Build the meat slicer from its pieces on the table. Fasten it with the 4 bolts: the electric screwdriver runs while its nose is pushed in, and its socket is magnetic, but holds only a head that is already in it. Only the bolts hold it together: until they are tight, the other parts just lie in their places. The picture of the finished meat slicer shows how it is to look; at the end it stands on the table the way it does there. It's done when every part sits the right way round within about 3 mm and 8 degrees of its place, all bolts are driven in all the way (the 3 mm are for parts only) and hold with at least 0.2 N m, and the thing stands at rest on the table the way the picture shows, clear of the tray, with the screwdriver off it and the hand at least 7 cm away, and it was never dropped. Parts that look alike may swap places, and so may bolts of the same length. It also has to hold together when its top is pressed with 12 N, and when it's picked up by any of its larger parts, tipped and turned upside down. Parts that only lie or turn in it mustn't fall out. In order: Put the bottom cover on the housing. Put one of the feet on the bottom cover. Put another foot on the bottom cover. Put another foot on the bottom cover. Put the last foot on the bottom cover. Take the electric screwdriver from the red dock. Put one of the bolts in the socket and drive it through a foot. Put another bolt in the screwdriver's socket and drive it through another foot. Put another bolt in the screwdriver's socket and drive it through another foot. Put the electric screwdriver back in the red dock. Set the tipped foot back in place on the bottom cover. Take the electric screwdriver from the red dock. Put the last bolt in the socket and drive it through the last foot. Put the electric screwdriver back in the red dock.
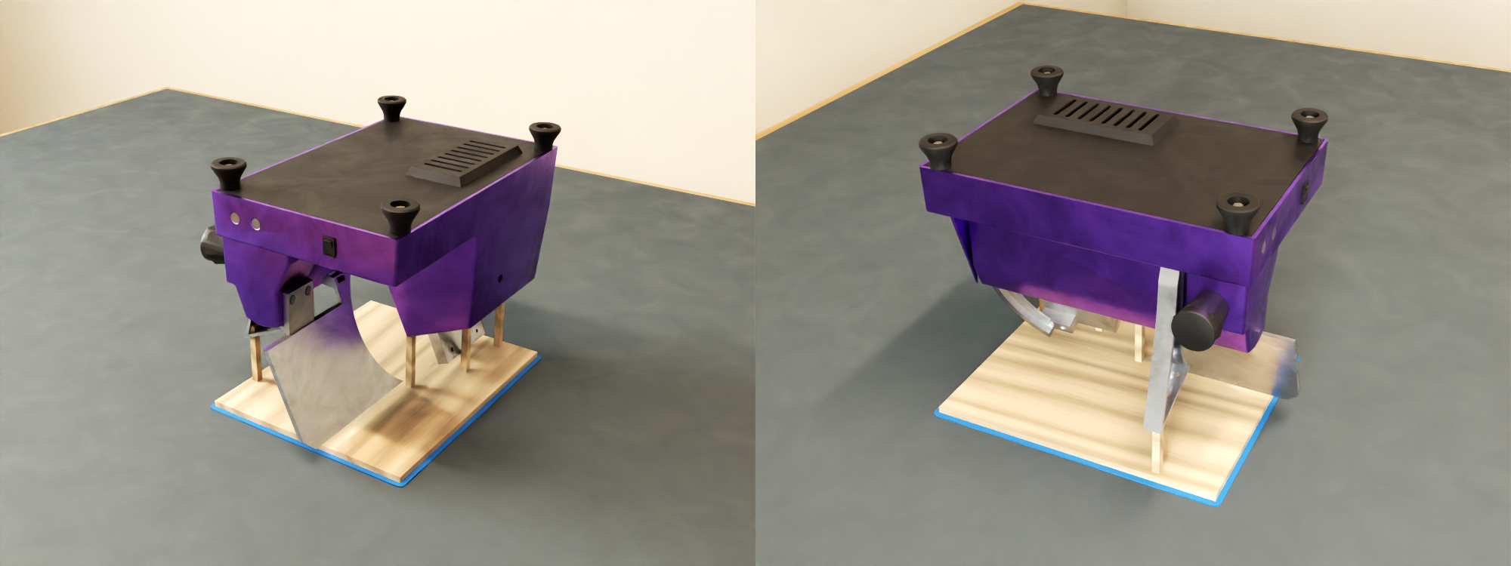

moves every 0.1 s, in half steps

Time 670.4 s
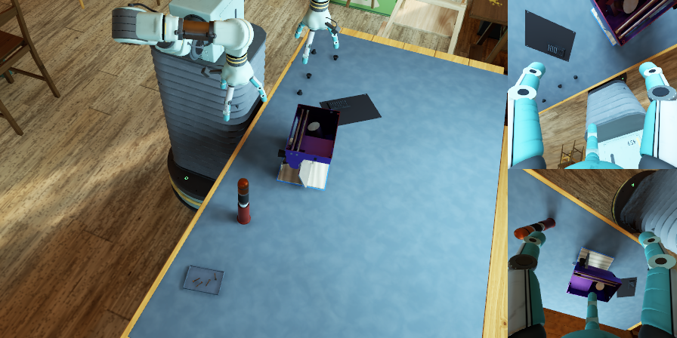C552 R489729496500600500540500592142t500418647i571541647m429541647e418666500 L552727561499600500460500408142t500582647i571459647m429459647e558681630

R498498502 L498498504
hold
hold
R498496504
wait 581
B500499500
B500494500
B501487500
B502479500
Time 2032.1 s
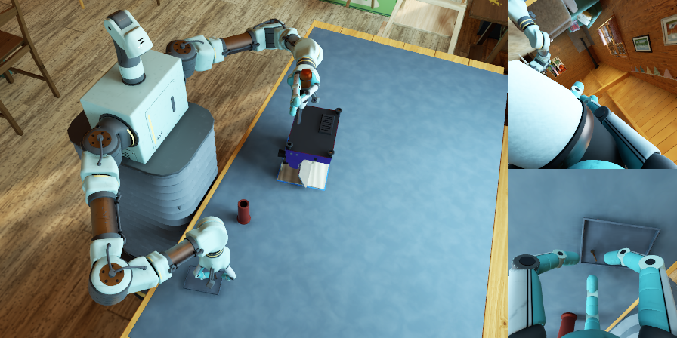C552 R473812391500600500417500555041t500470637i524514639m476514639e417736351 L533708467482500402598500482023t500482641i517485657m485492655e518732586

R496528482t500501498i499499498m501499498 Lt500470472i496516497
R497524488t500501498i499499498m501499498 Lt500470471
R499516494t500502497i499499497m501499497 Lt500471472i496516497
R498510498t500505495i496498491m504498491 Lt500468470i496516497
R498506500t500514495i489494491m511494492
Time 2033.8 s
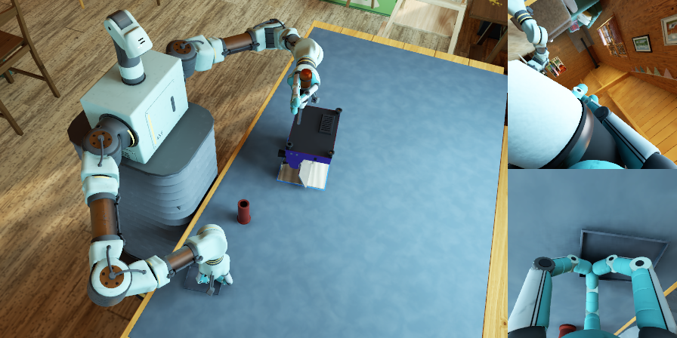C552 R473818388500600500417500555001t500491630i508505629m492504629e416739351 L533708467482500402598500482018t500482642i511488655m486493655e518732586

R489504491t500503500i498498500m502499500 Lm498515498
R485502485t500501501i500500501m501500501 Li500515498m497514498
R482502481 Lm498515498
R480502480t500501500 Lm497515498
R482500479i499500501 Lt500469470
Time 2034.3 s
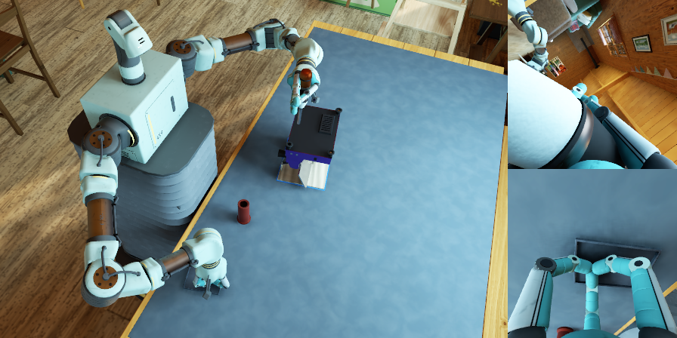C552 R471818385500600500417500555001t500491631i507504629m493504629e413738350 L533708467482499402598500482020t500482642i513487655m484492656e518732586

R487496485 Lt500470471
R491490491t500502500 Lt501469470
R493486495i499499500 Lt500471472m499516497
R496484498m502499499
R498486500t500502499i498498499m503498499
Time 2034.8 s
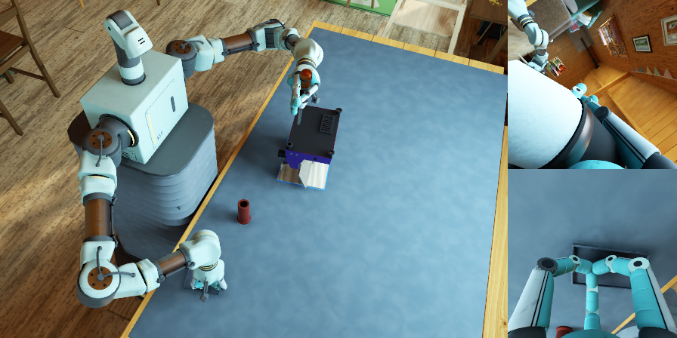C552 R469816383500600500417500555000t500493631i507504630m493504630e410737350 L533708467482500402598500482020t500481641i513487655m485492655e518732586

Rt500498501i501500502m499500502
Lm498515498
Ri501500502
Li499516497
hold
Lt501471472m500516497
hold
hold
Lm500516497
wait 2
Lt501474475
R498496502 Li501514498
R498492504
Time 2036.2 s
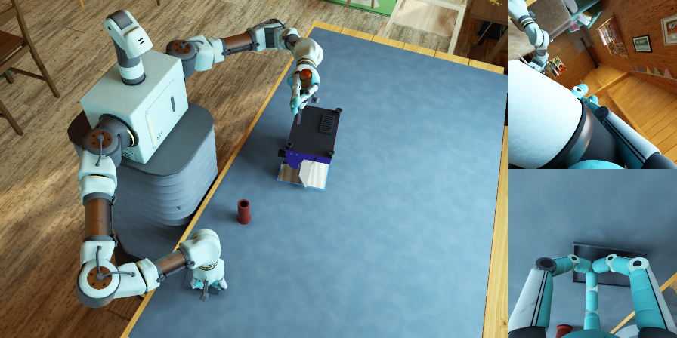C552 R469816383500600500417500555002t500491632i508505633m492504632e410737350 L533708467482500402598500482020t500479640i511489654m485492655e518732586

R499486510t500498500i502501500m498502500 Lt501474476
R502478520500502498500 Lt501473475i501513499
R503470534500504498500t500496500i504502500m497502500 Lt501473475
R504466544 Li502513499
R502468546500504500500t500497500i503502500m497502500 Li501513499
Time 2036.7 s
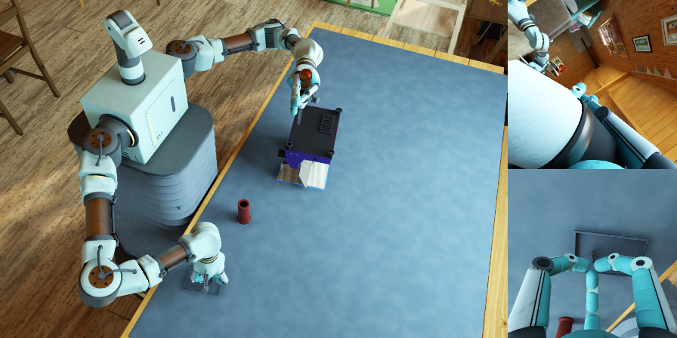C552 R470812388501600500418500557010t500487632i511506632m489506632e412736350 L533708467482500402598500482020t500482642i514487656m485492656e518732586

R502474540
R501482530500504500500 Lt501472473m500516497
R500488520 Lt501472474i496516497
hold
Li495516497
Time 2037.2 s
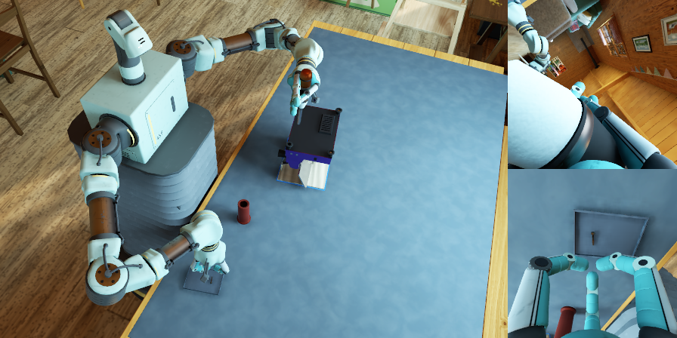C552 R470808394501600500419500558014t500485632i513507633m487508632e416735351 L533708467482500402598500482021t500481641i515487656m485492655e518732586

Lt501473475i498515497
R498498500 Li498515497
Li498515497
Lt501472474i499514498
Lt501473475i499514498
hold
Li499513498
hold
Li500513498
hold
hold
Li499513498
Lm499516497
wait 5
Lm497515498
Li499513499
hold
Li499513499m499515497
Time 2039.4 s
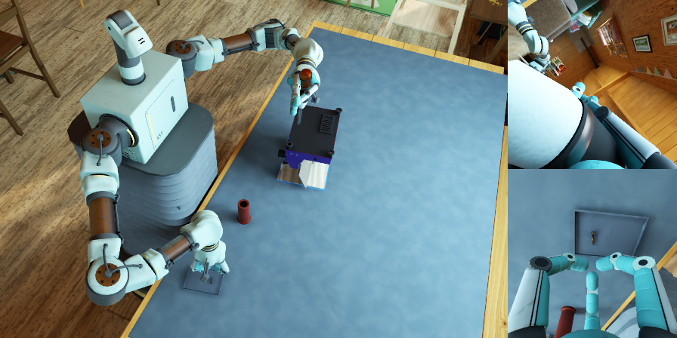C552 R470808394501600500419500558014t500485632i513507633m487508632e416735351 L533708467482500402598500482023t500482641i515486656m484491656e518732586

hold
Li494517497
R498498500m501499500 Li493518496
R498504496500498500500 Lm498515497
R495514490t500501500i499499500
R492526483500494500500t500502499i497499498m502499499 Li499514498m499515497
R490534475500492500500t500504498i495497497m504498497 Li500514498m499515497
R490536475t500505497i494496496m506497496 Lm498515498
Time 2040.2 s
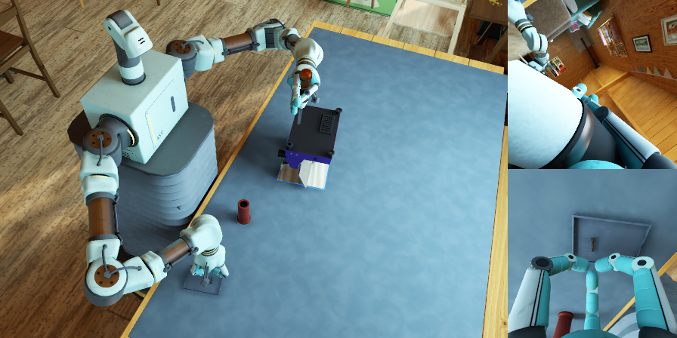C552 R469812391500600500417500556009t500487631i511506631m489506631e414737350 L533708467482500402598500482017t500481641i512487655m488494654e518732586

R492532481500494500500t500499501i501501501m499500501e496506500
R495526488i503502503 Lm497514498
R498520496m497502503 Lm496513499
R500512500 Lm496513499
R498508502 Lm496514499
